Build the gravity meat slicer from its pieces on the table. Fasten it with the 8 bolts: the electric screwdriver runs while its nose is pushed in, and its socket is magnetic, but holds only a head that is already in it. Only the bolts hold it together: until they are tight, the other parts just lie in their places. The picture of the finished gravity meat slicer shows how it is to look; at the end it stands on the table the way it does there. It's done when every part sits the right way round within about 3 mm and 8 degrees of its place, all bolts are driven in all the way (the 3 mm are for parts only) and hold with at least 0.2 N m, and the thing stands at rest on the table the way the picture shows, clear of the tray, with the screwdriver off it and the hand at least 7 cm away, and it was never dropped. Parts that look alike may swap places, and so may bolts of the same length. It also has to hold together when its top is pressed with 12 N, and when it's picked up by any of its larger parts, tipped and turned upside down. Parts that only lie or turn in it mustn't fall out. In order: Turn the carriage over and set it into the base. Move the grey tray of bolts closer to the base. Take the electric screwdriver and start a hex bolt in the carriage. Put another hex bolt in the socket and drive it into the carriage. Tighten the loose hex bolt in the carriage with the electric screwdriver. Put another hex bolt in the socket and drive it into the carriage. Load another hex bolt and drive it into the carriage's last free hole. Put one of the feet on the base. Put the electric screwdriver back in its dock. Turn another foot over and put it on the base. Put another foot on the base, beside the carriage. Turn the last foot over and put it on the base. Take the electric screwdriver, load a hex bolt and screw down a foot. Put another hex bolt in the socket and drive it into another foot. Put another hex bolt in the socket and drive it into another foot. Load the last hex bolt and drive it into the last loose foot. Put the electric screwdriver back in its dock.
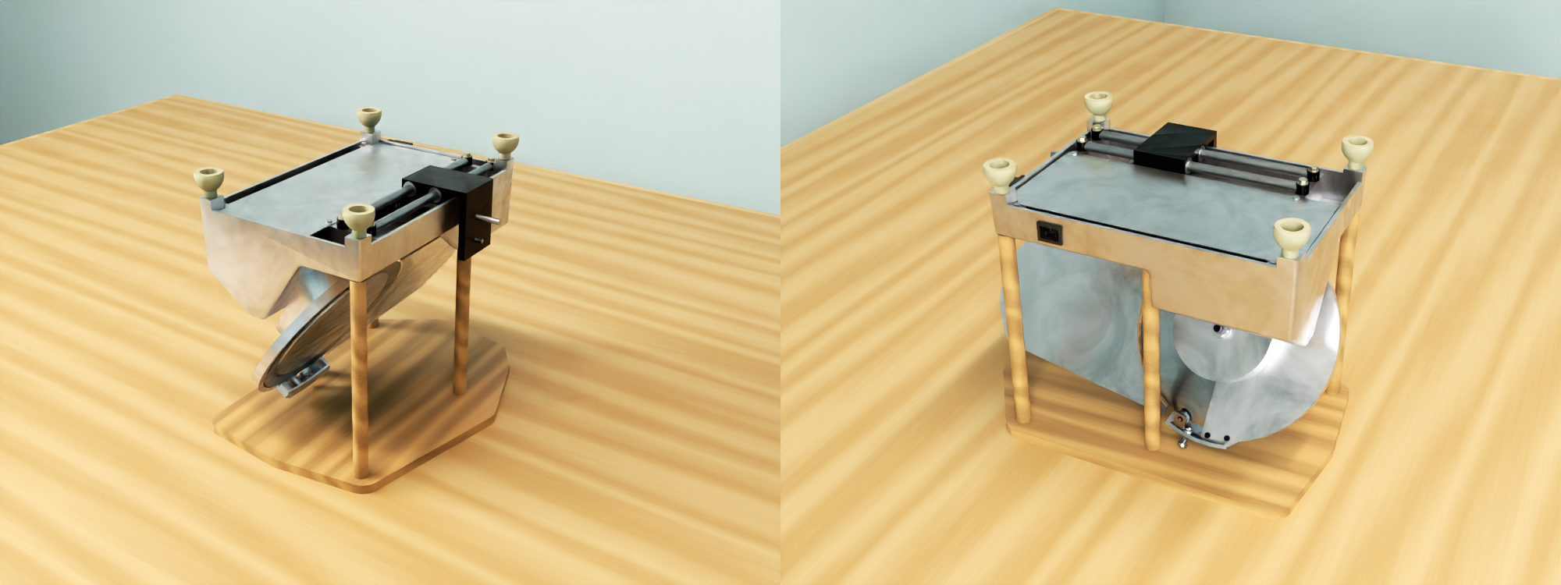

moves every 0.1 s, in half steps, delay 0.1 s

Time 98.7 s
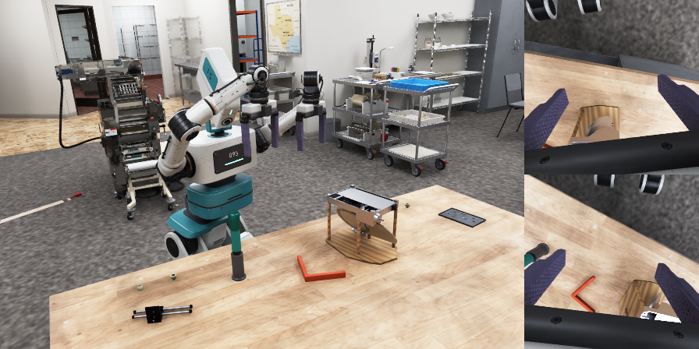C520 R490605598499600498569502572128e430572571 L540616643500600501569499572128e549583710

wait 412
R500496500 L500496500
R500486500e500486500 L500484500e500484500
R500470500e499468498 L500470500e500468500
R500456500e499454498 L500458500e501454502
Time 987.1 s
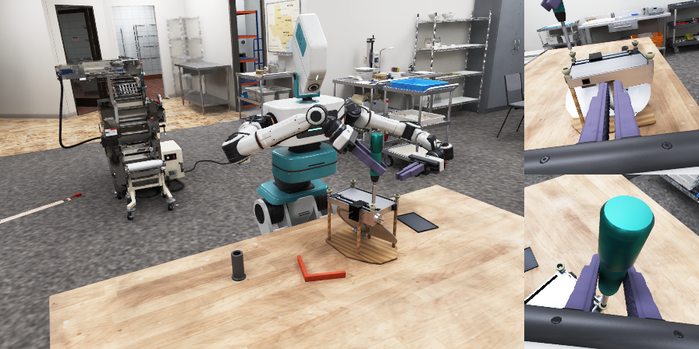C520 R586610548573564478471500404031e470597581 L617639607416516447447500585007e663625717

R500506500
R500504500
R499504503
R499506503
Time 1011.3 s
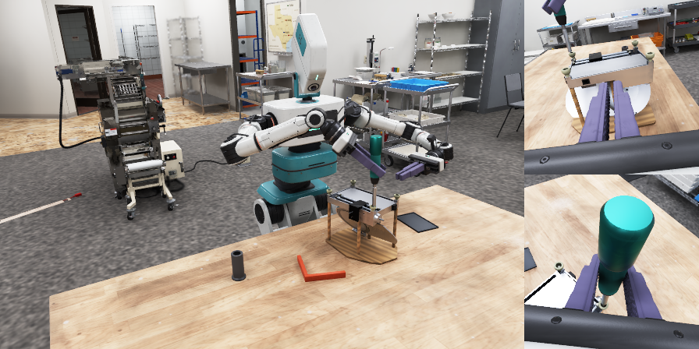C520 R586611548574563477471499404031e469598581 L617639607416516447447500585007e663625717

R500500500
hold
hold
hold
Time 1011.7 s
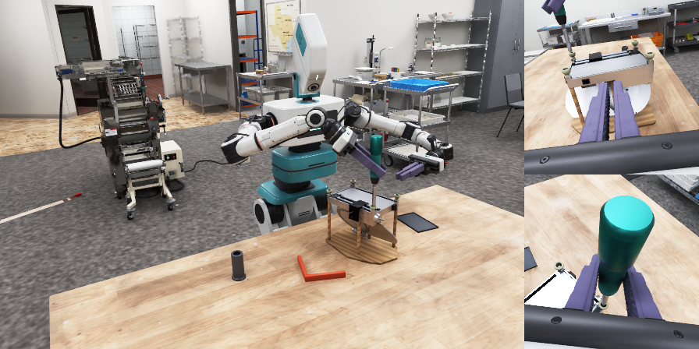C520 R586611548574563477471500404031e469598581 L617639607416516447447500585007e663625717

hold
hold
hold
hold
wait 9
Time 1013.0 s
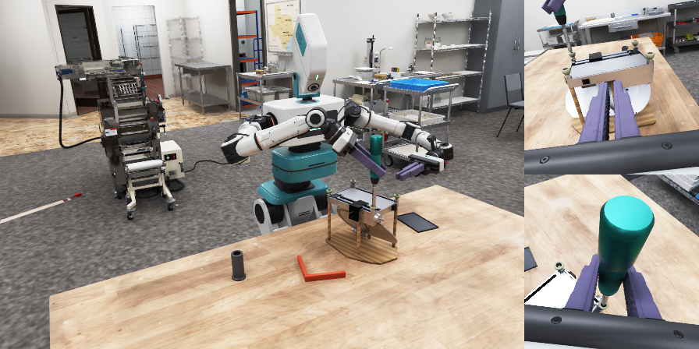C520 R586611548574563477471500404031e469598581 L617639607416516447447500585007e663625717

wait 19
R498498501
hold
R497496499
hold
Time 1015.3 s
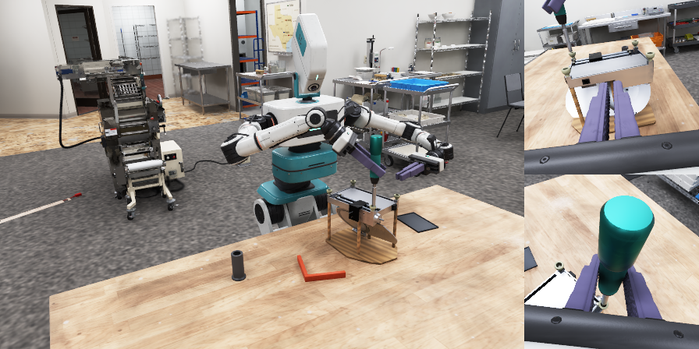C520 R586611548574563477471500404031e469598581 L617639607416516447447500585007e663625717

R498498501
R499500503500500500500
R498502501
R498504501
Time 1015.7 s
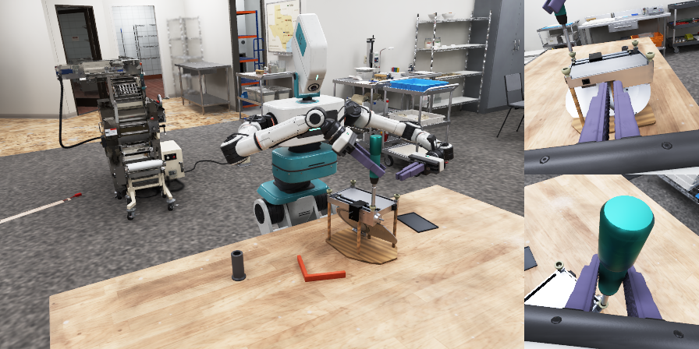C520 R586611548574563477471500404031e469598581 L617639607416516447447500585007e663625717

R499506503
R500498500500500500500
hold
hold
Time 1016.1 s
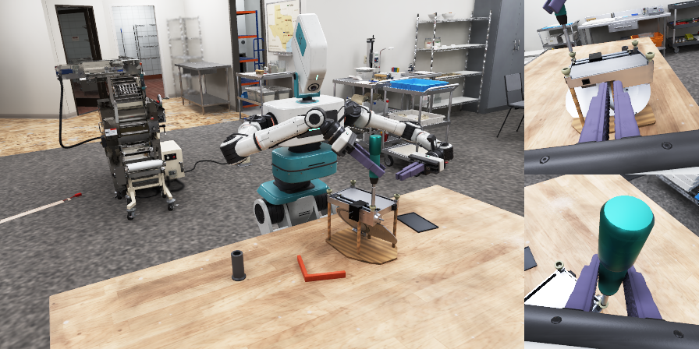C520 R586611548574563477471500404031e468598581 L617639607416516447447500585007e663625717

hold
hold
hold
hold
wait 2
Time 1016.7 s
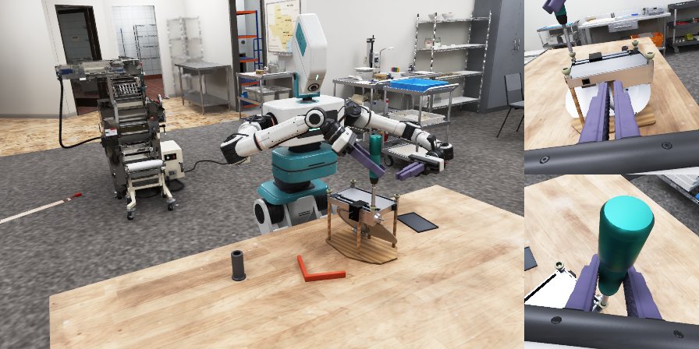C520 R586611548574563477471500404031e469598581 L617639607416516447447500585007e663625717

hold
hold
hold
hold
hold
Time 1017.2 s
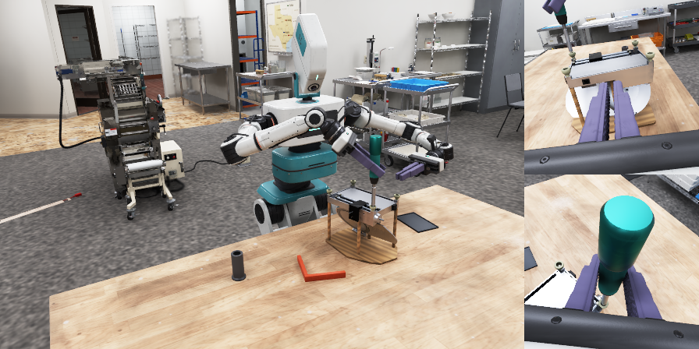C520 R586611548574563477471500404031e469598581 L617639607416516447447500585007e663625717

hold
hold
hold
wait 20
R498498501501500502500
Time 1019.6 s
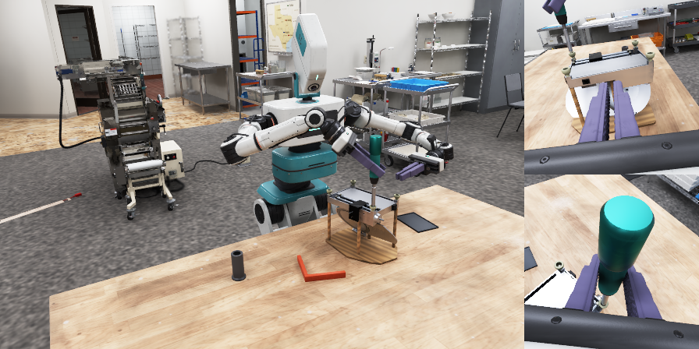C520 R586611548574563477471500404031e469598581 L617639607416516447447500585007e663625717

hold
hold
R500496500
hold
hold
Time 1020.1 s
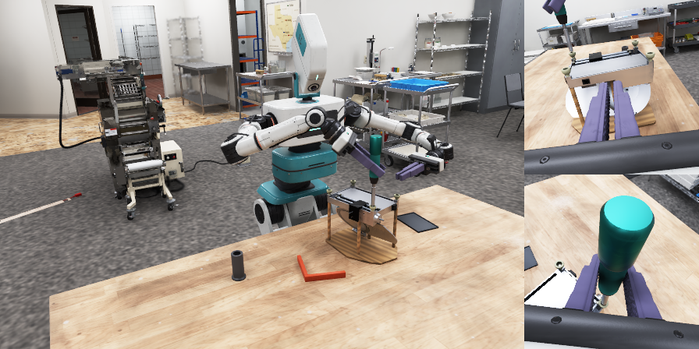C520 R586611548574564478471500404031e469598581 L617639607416516447447500585007e663625717

R500500500
R500502500
R500504500
R499504503
R499504503
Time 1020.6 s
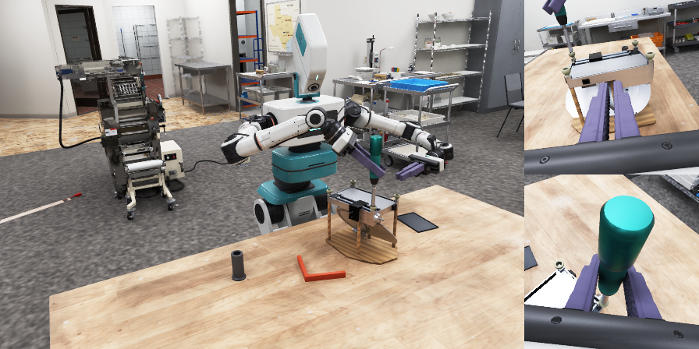C520 R586611548574564478471500404031e469598581 L617639607416516447447500585007e663625717

R501504502
R501504502
R501502502
R498502501
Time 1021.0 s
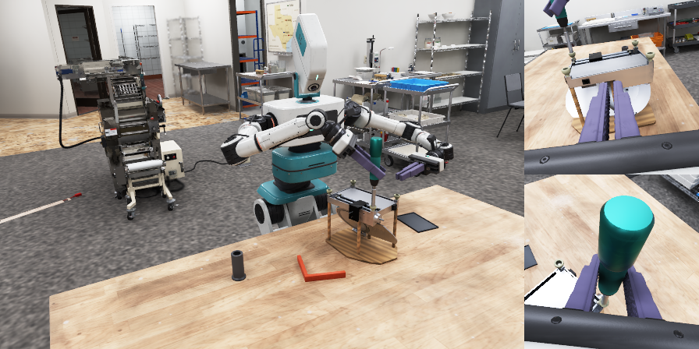C520 R586613548574564478471500404031e469598581 L617639607416516447447500585007e663625717

R500504500
R500506500
hold
hold
R500498500
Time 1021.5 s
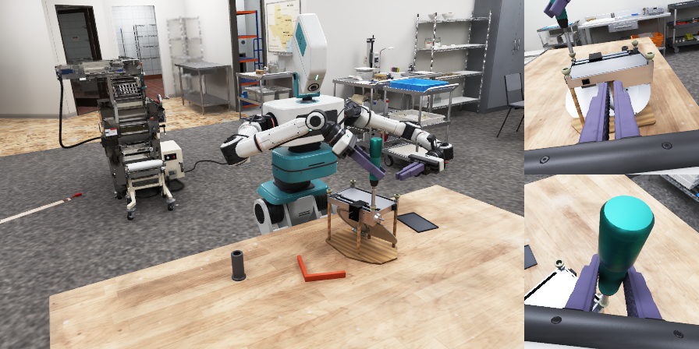C520 R586613548574564478471500404031e469599581 L617639607416516447447500585007e663625717

hold
R500500500
hold
hold
hold
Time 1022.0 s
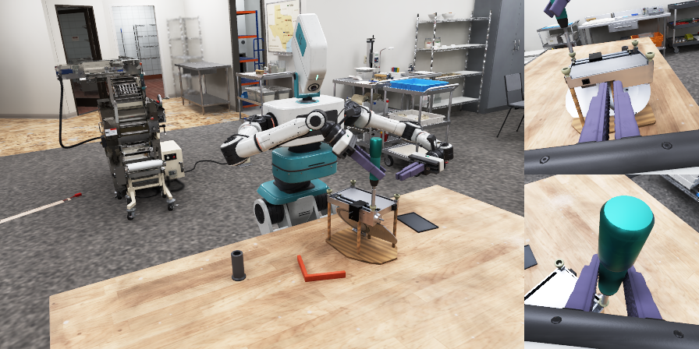C520 R586613548574564478471500404031e469599581 L617639607416516447447500585007e663625717

hold
hold
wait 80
R500506500
R502510499
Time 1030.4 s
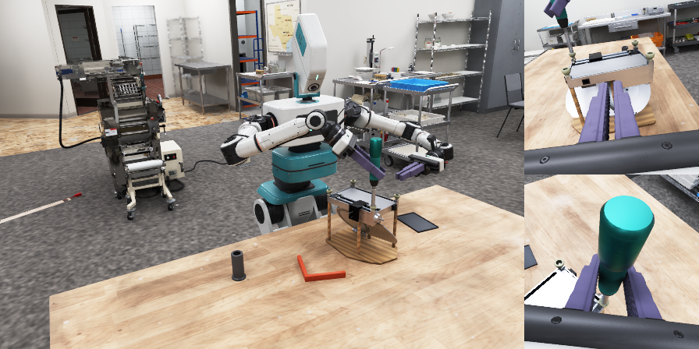C520 R586613548574564478471500404031e469599581 L617639607416516447447500585007e663625717

R502512499
R502512499
R502512499
R502512499
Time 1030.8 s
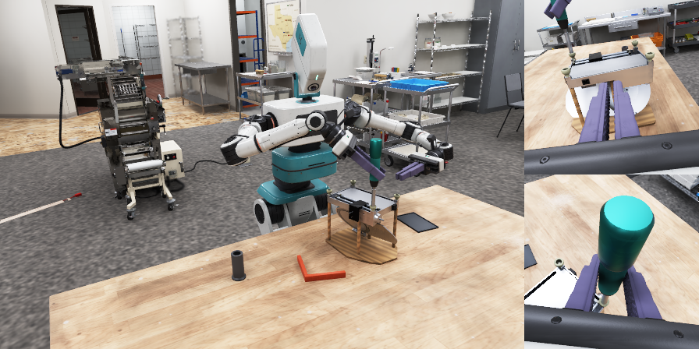C520 R586614548574564478471500404031e469599581 L617639607416516447447500585007e663625717

hold
hold
hold
hold
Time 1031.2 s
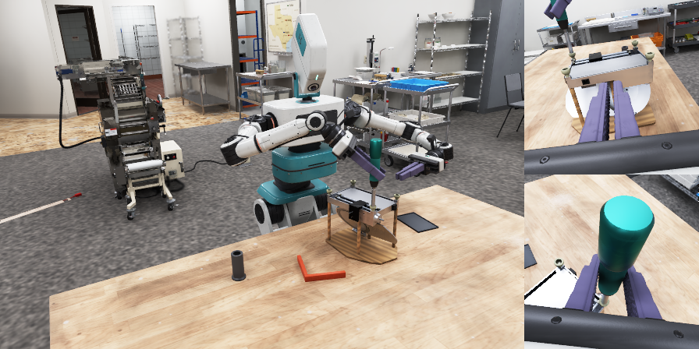C520 R586614548574564478471500404031e469599581 L617639607416516447447500585007e663625717

R502512499e504518500
hold
R502514499
hold
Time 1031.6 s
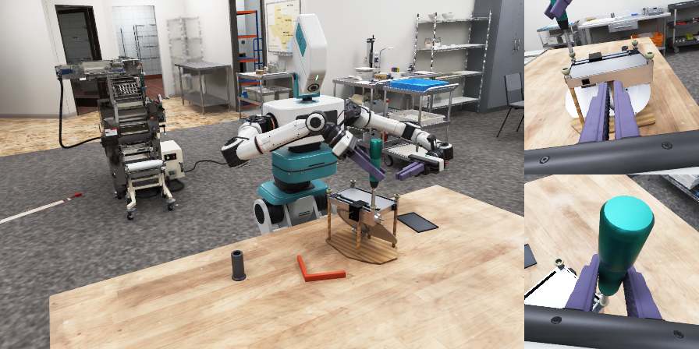C520 R586614548574564478471500404031e469601581 L617639607416516447447500585007e663625717

hold
R502514499
hold
hold
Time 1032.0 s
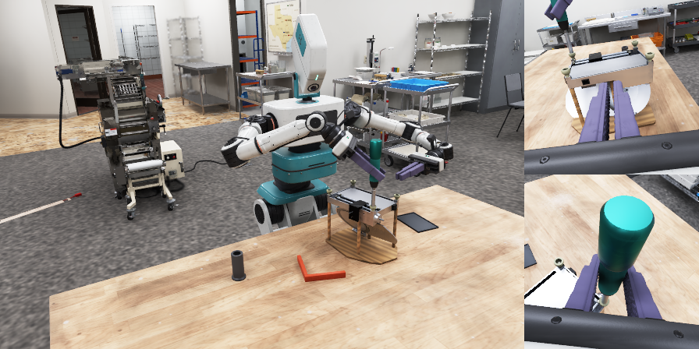C520 R586614549574564478471500404031e469601581 L617639607416516447447500585007e663625717

hold
R502514499
hold
hold
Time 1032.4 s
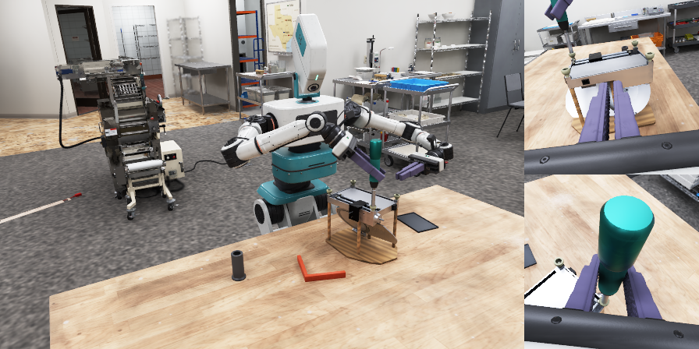C520 R586614549574564478471500404031e469601581 L617639607416516447447500585007e663625717

R503514498
R502516499
hold
hold
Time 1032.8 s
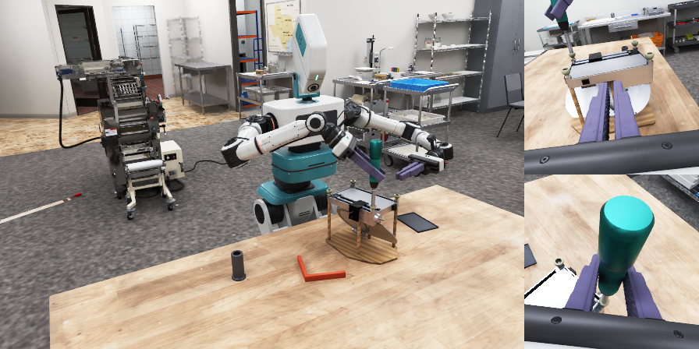C520 R586615549574564477471500404031e469601581 L617639607416516447447500585007e663625717

hold
hold
R503516498
hold
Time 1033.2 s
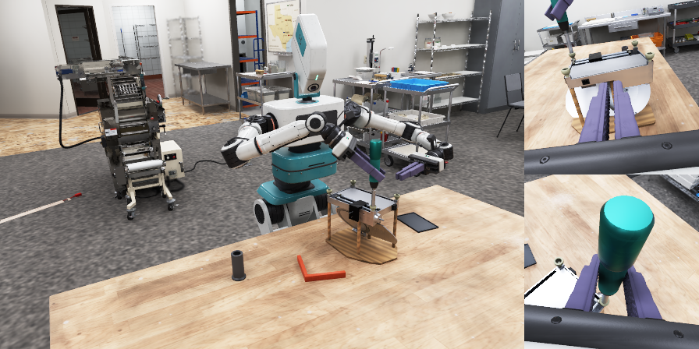C520 R586615549574564477471500404031e469601581 L617639607416516447447500585007e663625717

hold
hold
hold
hold
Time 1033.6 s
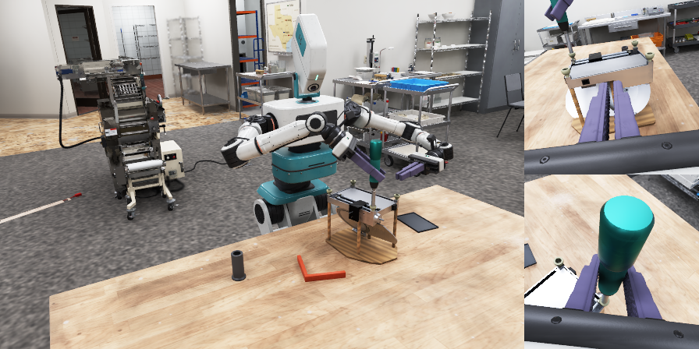C520 R586615548574564478471500404031e469601581 L617639607416516447447500585007e663625717

hold
hold
R502516499
hold
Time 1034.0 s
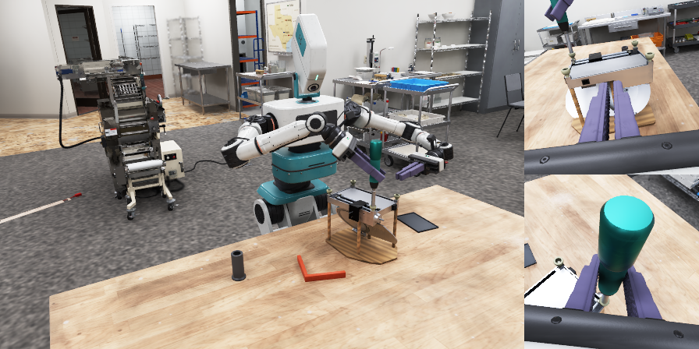C520 R586615548574564478471500404031e469601581 L617639607416516447447500585007e663625717

hold
hold
hold
hold
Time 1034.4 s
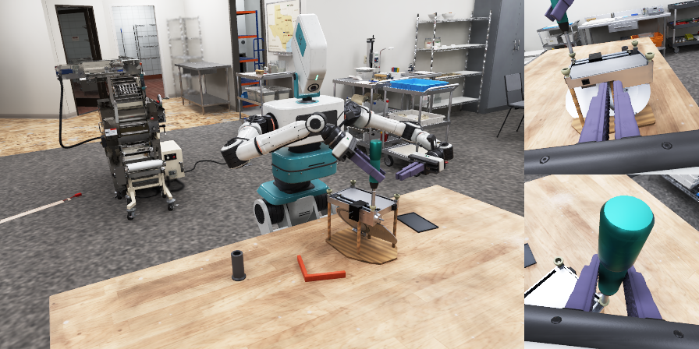C520 R586615549574564478471500404031e469601581 L617639607416516447447500585007e663625717

R502516499
hold
hold
R503516498
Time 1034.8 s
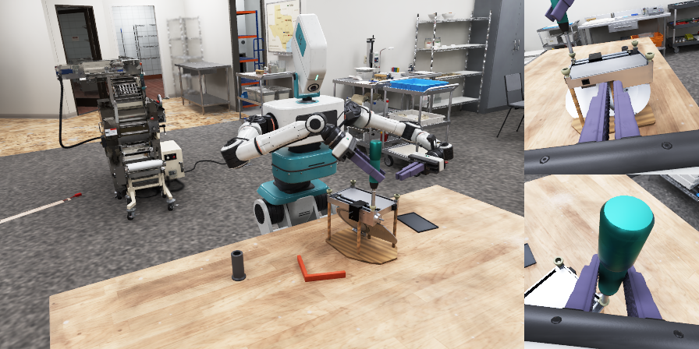C520 R586615549574564477471500404031e469601581 L617639607416516447447500585007e663625717

hold
hold
R502516499
hold
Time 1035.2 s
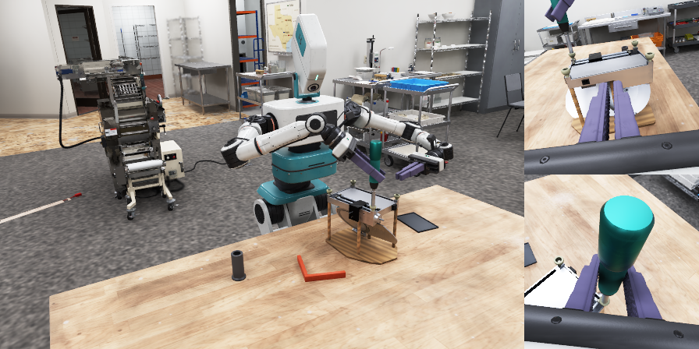C520 R586615549574564478472500404031e469602581 L617639607416516447447500585007e663625717

hold
R503518498
hold
hold
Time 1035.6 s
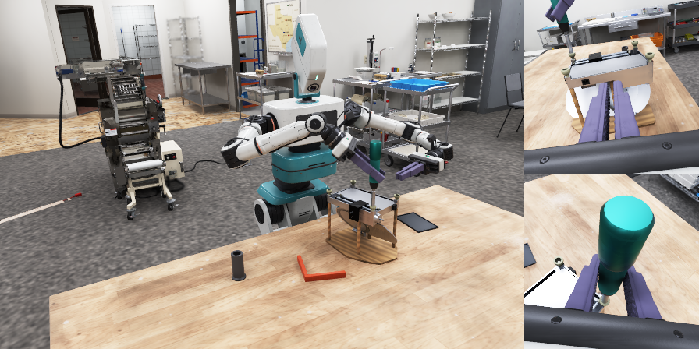C520 R586615549574564477471500404031e469602581 L617639607416516447447500585007e663625717

hold
hold
hold
hold
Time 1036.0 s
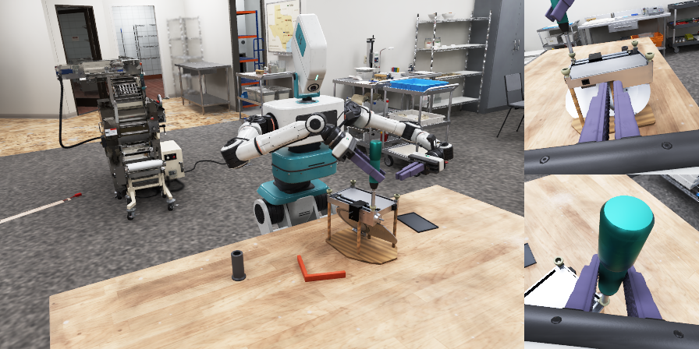C520 R586615549574564478471500404031e469602581 L617639607416516447447500585007e663625717

hold
hold
hold
hold
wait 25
